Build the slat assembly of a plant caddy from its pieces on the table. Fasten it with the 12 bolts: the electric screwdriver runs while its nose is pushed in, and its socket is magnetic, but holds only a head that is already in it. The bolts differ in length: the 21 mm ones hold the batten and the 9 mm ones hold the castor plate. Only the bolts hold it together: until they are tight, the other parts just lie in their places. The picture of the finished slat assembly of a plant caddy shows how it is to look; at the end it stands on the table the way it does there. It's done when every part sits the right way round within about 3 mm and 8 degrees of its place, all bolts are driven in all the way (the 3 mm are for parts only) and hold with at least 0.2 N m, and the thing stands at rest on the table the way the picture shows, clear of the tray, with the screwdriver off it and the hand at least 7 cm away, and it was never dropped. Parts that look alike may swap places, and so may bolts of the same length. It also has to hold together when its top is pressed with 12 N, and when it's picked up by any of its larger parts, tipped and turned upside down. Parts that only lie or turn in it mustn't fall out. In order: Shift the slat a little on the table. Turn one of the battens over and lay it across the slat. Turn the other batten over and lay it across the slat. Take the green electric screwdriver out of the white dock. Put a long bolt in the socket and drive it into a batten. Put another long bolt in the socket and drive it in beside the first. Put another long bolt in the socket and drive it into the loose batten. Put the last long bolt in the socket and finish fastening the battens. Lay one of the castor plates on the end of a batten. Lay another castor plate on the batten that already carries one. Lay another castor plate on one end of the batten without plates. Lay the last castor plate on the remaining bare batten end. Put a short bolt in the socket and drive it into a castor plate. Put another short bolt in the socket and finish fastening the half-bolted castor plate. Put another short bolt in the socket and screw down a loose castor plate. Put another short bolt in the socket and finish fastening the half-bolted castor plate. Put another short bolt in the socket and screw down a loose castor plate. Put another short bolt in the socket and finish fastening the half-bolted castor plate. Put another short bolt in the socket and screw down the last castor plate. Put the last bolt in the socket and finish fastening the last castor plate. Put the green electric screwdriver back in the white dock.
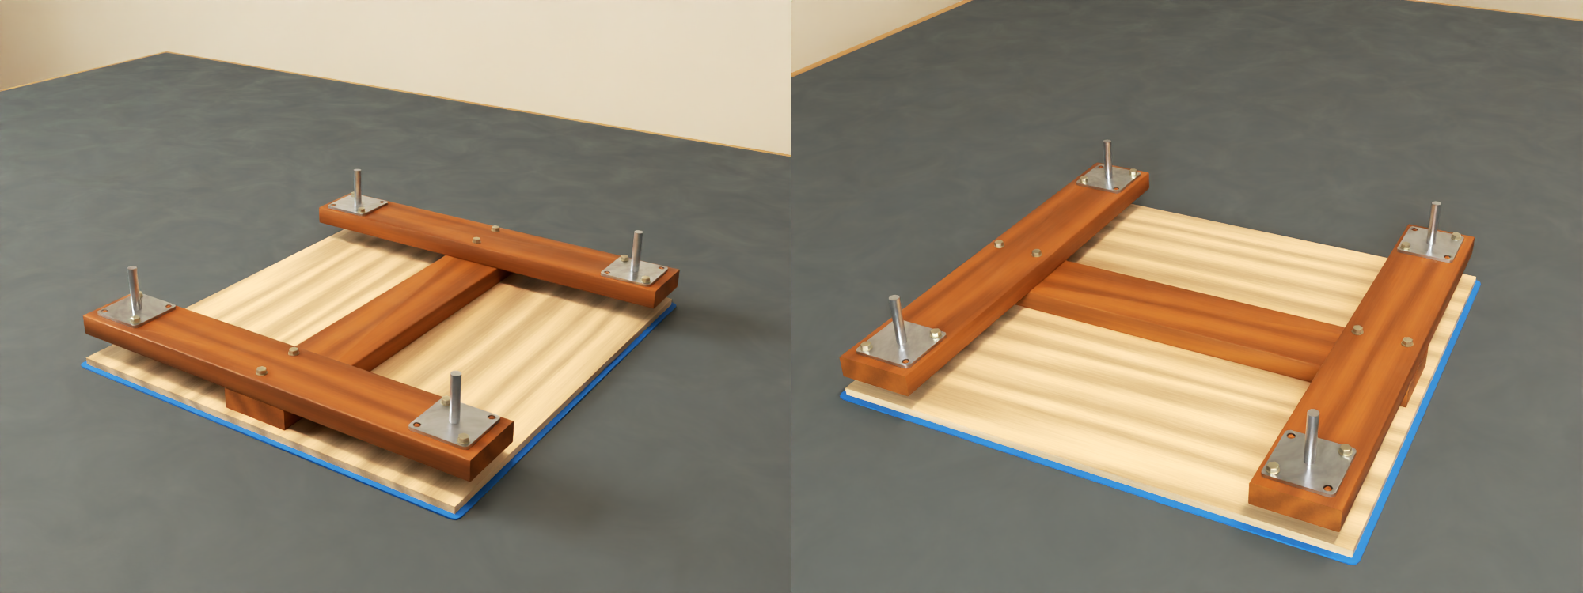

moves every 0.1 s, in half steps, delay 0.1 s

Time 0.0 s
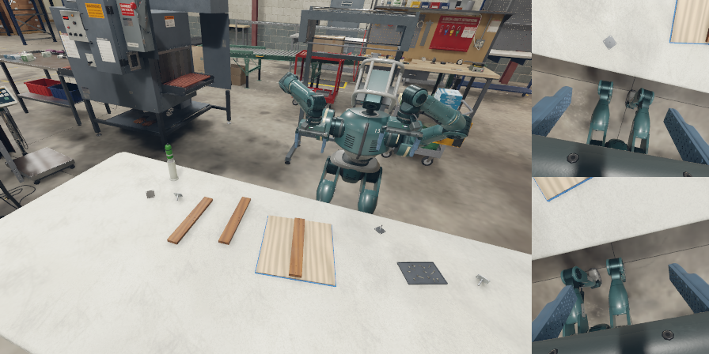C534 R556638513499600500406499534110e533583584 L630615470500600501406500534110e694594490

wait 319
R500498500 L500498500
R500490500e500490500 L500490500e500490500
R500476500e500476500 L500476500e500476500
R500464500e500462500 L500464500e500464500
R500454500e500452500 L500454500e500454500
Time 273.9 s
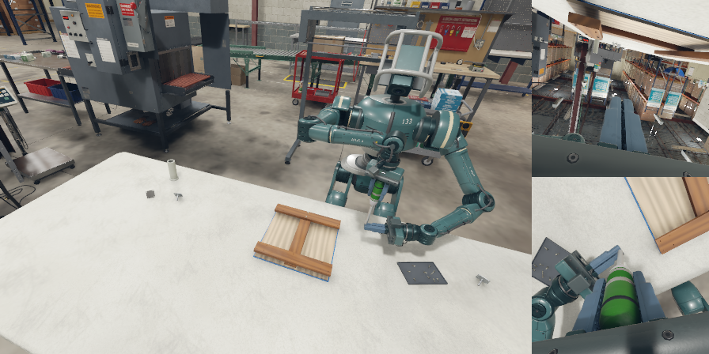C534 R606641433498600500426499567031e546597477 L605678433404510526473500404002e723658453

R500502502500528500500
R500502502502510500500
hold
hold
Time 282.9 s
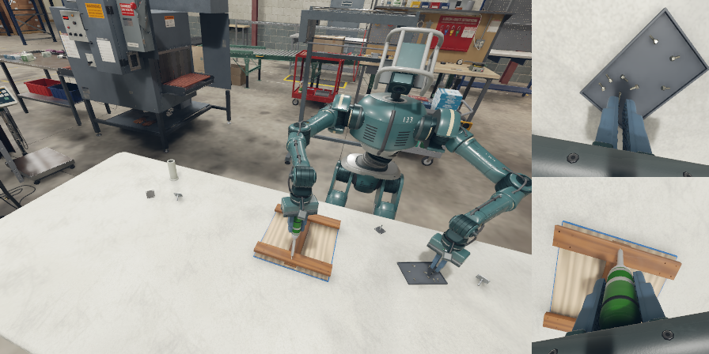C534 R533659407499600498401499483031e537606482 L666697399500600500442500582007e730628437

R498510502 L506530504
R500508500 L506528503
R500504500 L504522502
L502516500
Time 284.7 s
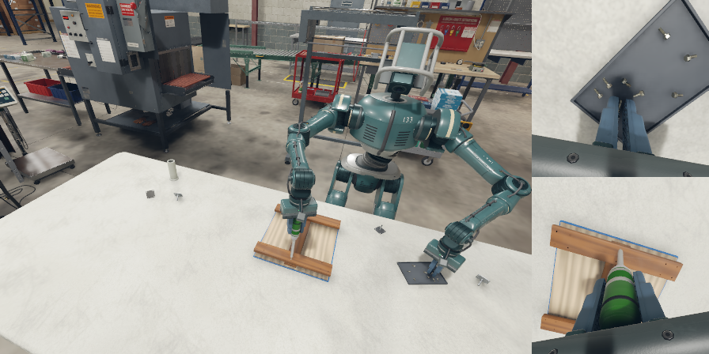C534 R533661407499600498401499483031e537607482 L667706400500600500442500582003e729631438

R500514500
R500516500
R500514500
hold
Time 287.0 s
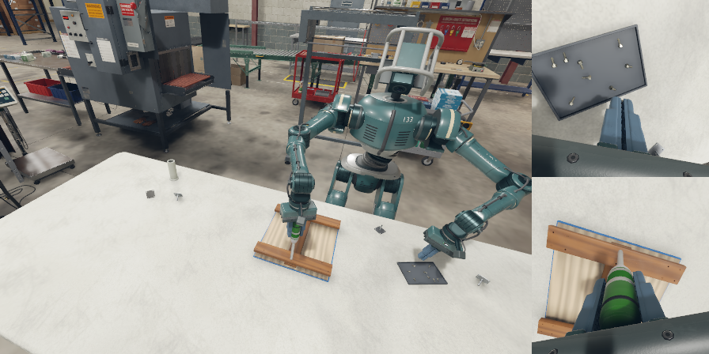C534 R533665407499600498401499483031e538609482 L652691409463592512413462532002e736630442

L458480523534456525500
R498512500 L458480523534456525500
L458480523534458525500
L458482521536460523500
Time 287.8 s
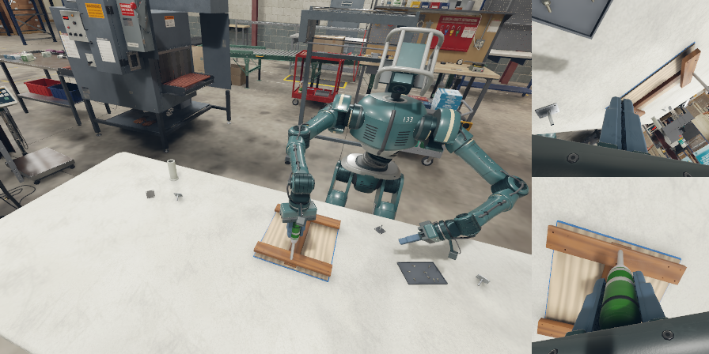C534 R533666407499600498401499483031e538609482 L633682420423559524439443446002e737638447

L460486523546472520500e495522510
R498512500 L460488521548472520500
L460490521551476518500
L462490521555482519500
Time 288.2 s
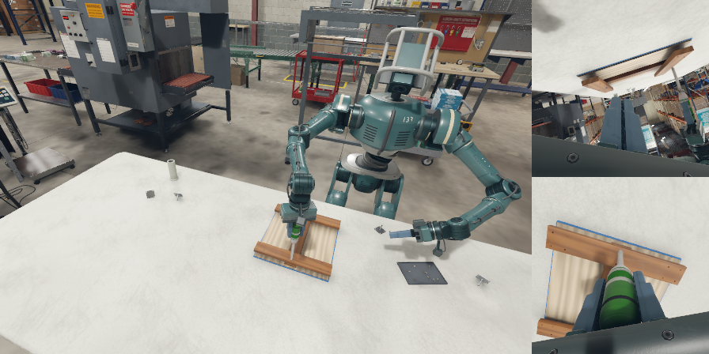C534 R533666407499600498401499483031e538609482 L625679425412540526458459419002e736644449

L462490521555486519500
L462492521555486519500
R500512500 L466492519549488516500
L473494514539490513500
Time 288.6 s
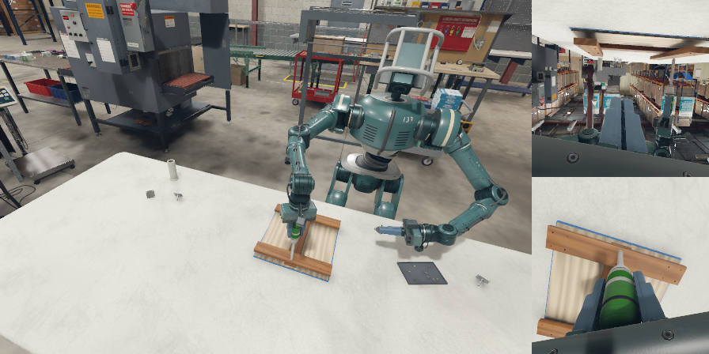C534 R533666407499600499401499483031e538609482 L617677429405516528470491405002e731653453

L483498507523494508500
L494500503510498503500
L500500500
hold
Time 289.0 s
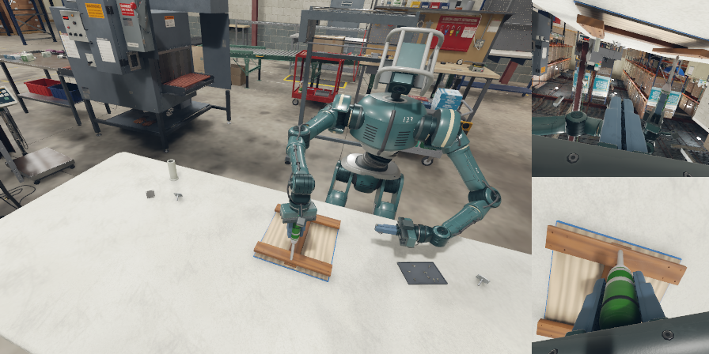C534 R533666407499600499401499483031e538610482 L615676430404509527473501404002e729655455

R498512500
hold
hold
hold
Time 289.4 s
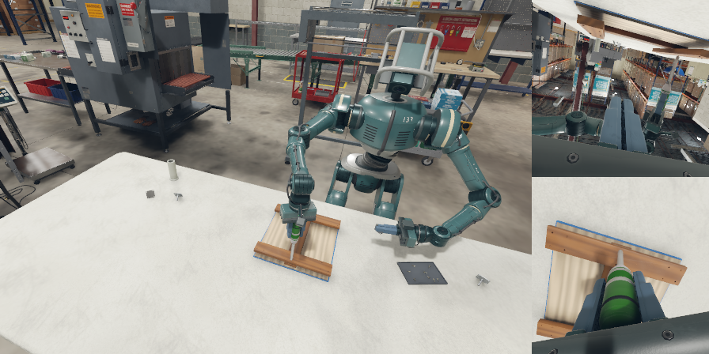C534 R533666407499600499401499483031e538610482 L615676430404510527473500404002e730655455

hold
hold
hold
R500512500
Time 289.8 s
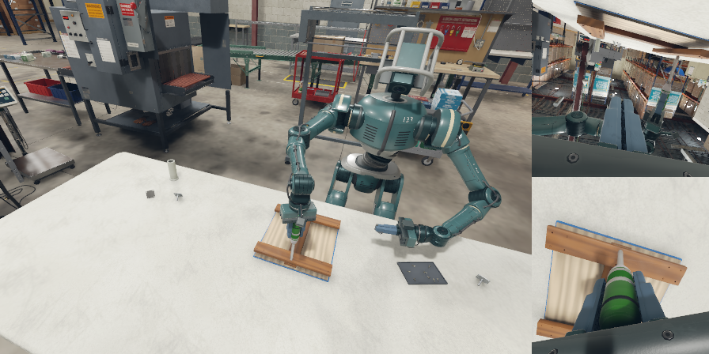C534 R533666407499600499401499483031e538610482 L615676430404510527473500404002e730655455

hold
hold
hold
hold
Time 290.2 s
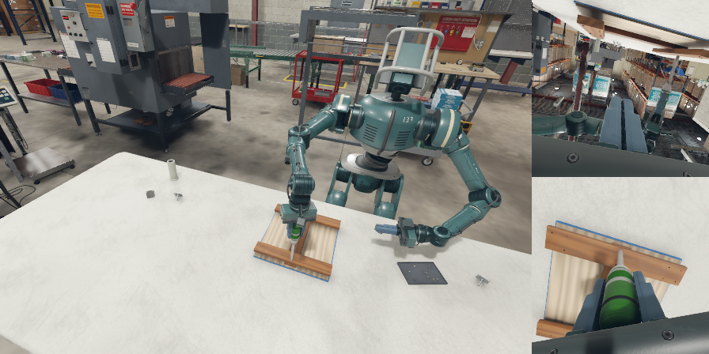C534 R533666407499600499401499483031e538610482 L615676430404510527473500404002e730655455

hold
hold
hold
hold
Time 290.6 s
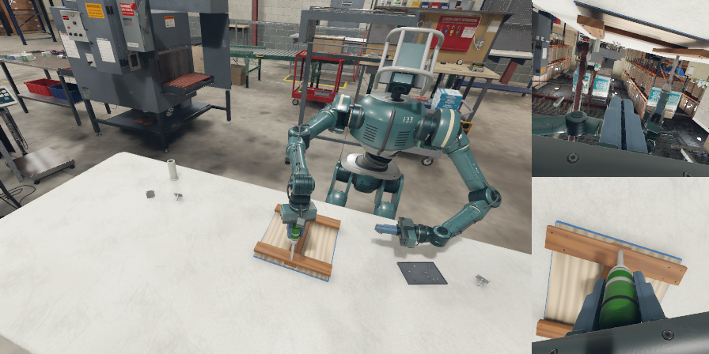C534 R533667407499600498402499482031e538610482 L615676430404510527473500404002e730655455

hold
hold
hold
hold
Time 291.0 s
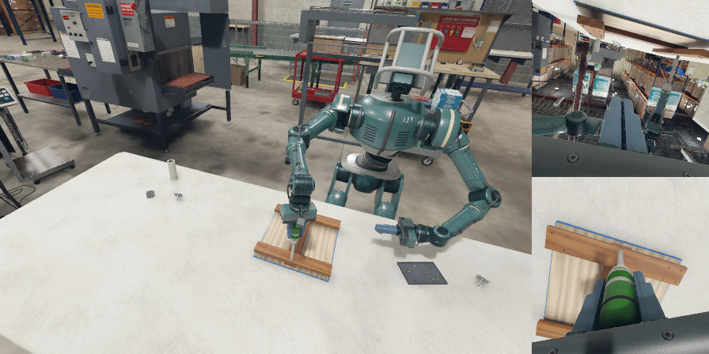C534 R533667407499600498401499483031e538610482 L615676430404510527473500404002e730655455

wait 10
R498506500
R498500502
R500500502
hold
R500506500
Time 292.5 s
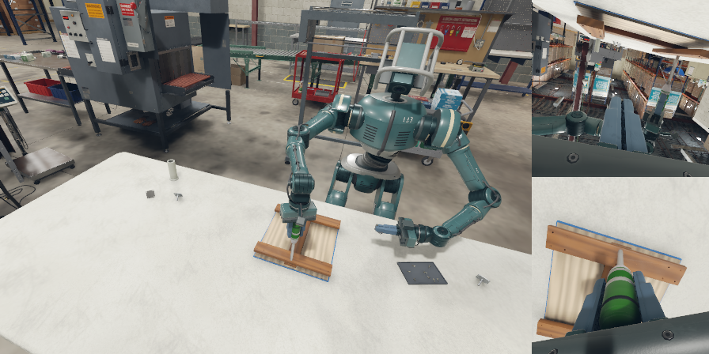C534 R533666407499600498401499483031e537610482 L615676430404510527473500404002e730655455

R498508500
R500512500
R500514502
hold
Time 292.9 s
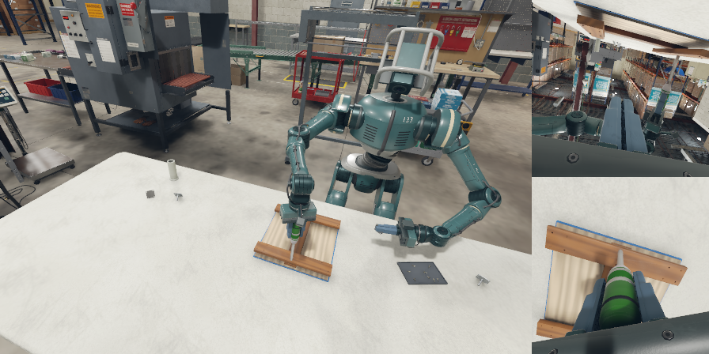C534 R533666407499600498402499482031e537610482 L615676430404510527473500404002e730655455

R498512500
hold
hold
hold
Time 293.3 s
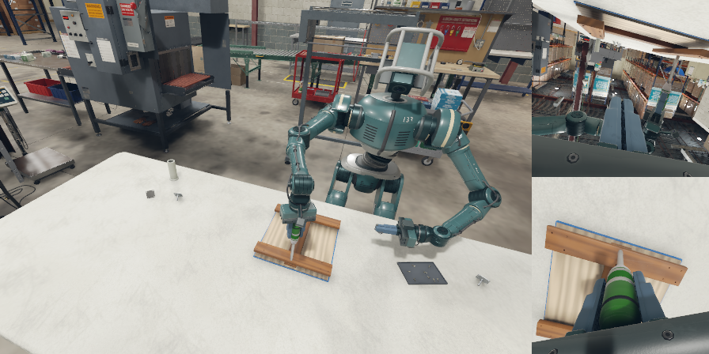C534 R533667407499600498401499483031e538610482 L615676430404510527473500404002e730655455

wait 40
R500504502 L496502500
R500484502 L484502503
R506460504 L473502508
R521432508 L471502510
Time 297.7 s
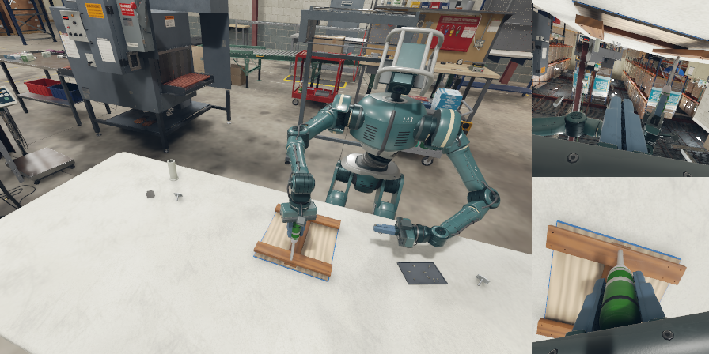C534 R533663407499600498401499483031e537608483 L612677431404510527473501404002e727656454

R545424516e485462513 L473502508
R568438524 L479504506e487500493
R584454529 L484504505
R590460530e493482507 L486502505
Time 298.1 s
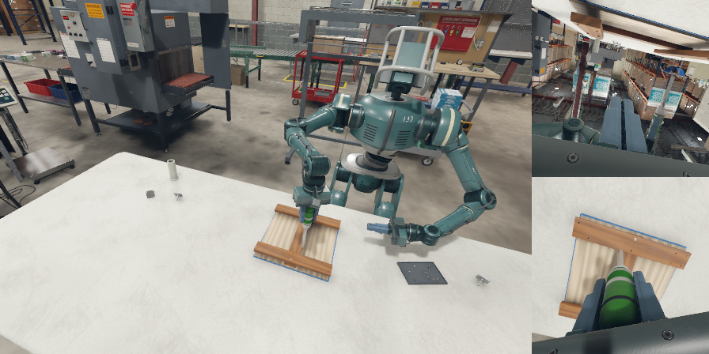C534 R547649412499600498401499483031e533603486 L607678433404510527473500404002e724657453

R592458530 L488498503
R592460532
R592462530
R594464530
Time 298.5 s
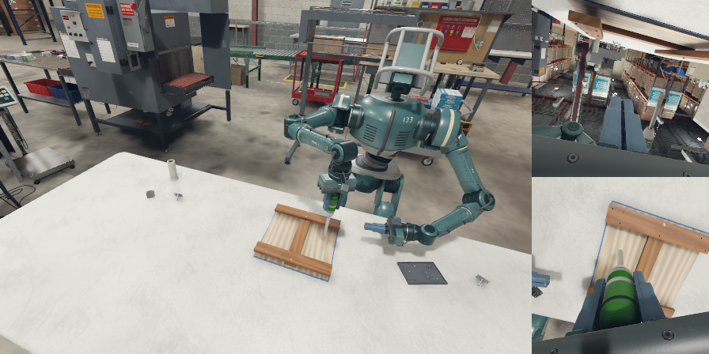C534 R568641419499600498401499483031e534599485 L605677433404510527473500404002e723657453

R596470532
R597482534e524486482
R600490533
R598494532
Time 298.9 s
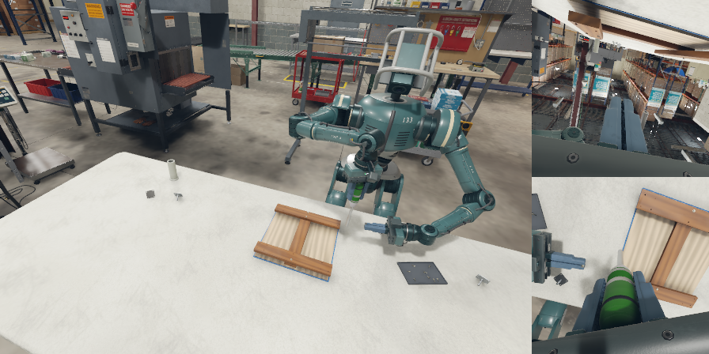C534 R589636426499600498401499483031e539596481 L605677433404510527473500404002e723657452

R590498530
R570502524
R549504516
R525510508
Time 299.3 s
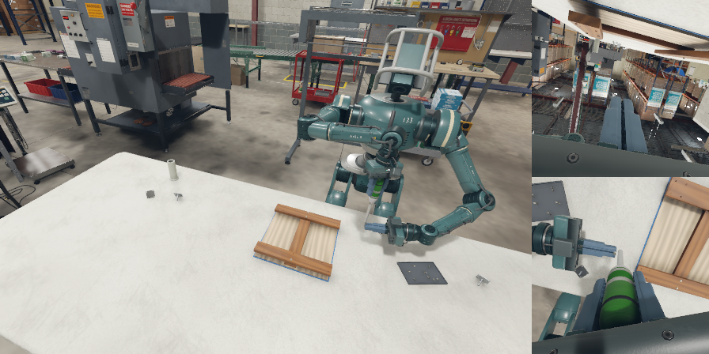C534 R606637432499600499401499483031e546596476 L605677433404510527473500404002e723657452

R508514503
R500510500
hold
hold
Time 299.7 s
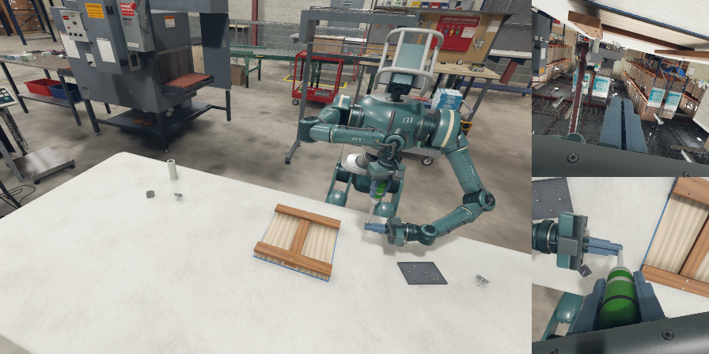C534 R606639432499600499401499483031e546597476 L605677433404510527473500404002e723657452

R500498500
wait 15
R500500502
R500504504
R500508504
R498508504
R498506504
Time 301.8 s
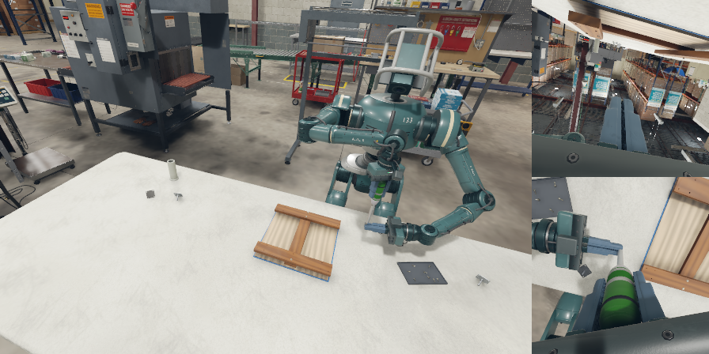C534 R606640432499600499401499483031e546598476 L605677433404510527473500404002e723657452

R500504504
R500504502
hold
hold
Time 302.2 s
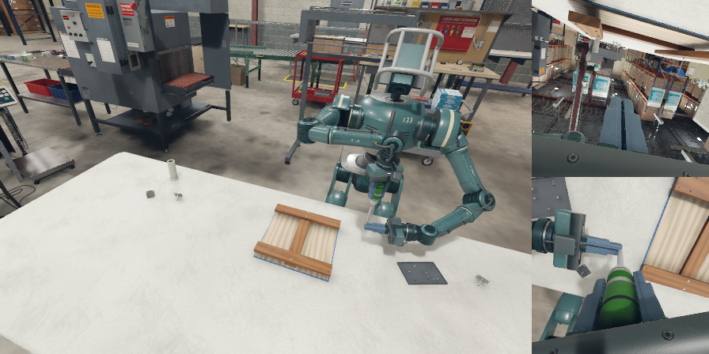C534 R606641433499600499401499483031e545599477 L605677433404510527473500404002e723657452

hold
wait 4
R500498500500510500500
R500500500500528500500e500492500
R502500500500542500500
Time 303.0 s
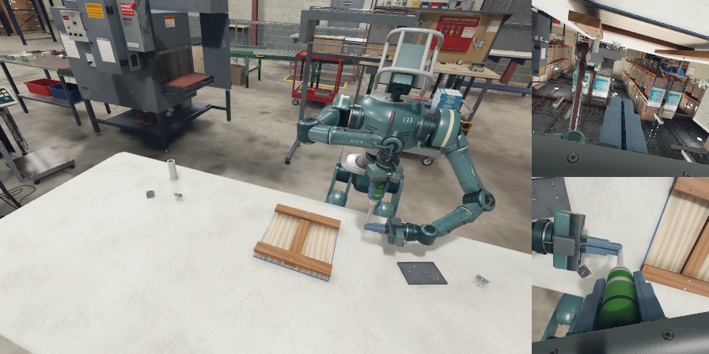C534 R606642433499600499400499493031e545598477 L605677433404510527473500404002e723657453

R500500500500546502500
R500500500500546500500
R500498500500546500500
R500498500500546500500
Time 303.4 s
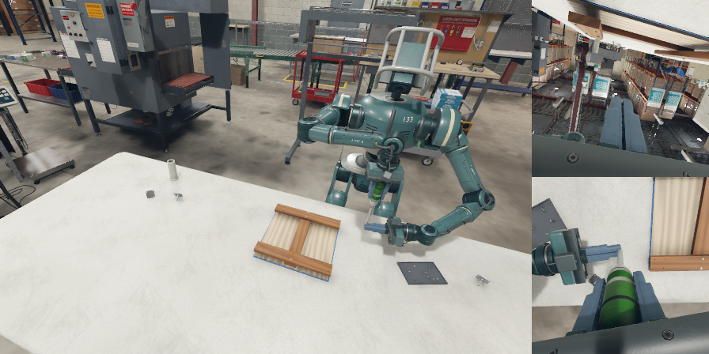C534 R606642433499600499404499528031e545598476 L605678433404510527473500404002e723657453

R500500500500546500500
R500500500500546500500
R500500500500546500500e502492500
R500500500500546502500
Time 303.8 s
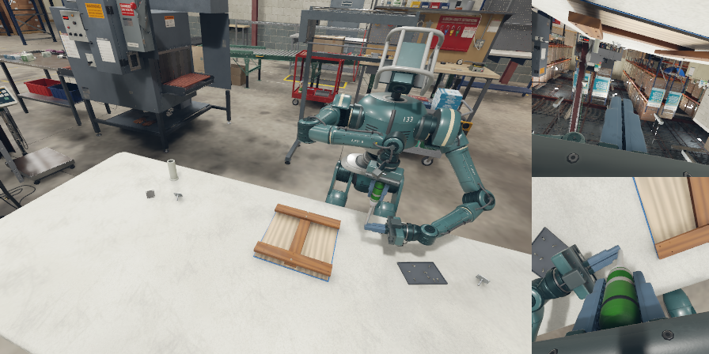C534 R606642433499600500418499557031e546597477 L605678433404510527473500404001e723657453

R500500500500546502500
R500502500500538500500
R500502500500518500500
hold
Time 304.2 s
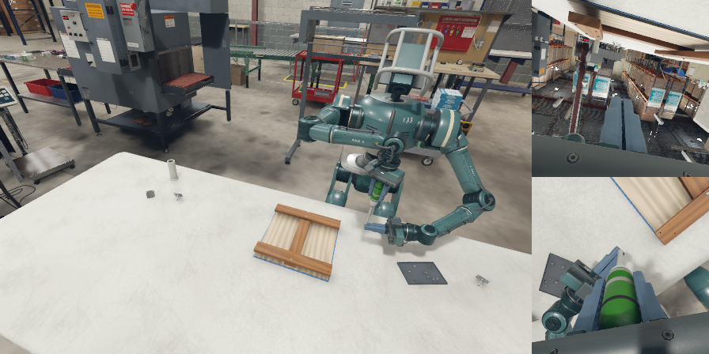C534 R606642432499600500438499579031e546597476 L605678433404510527473500404001e723657452

hold
R500500500500500500500
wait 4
L500500500500500500514
L500500500500500500508
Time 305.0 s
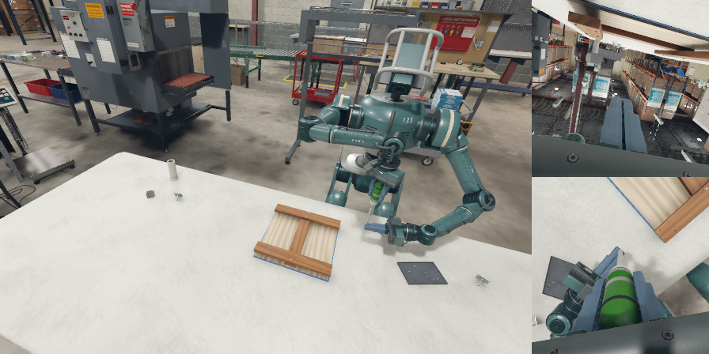C534 R606642432499600500439499579031e546597476 L605678433404510527473500404001e723657452

hold
hold
R496496500 L504500500
R482488496500492500500 L523498494
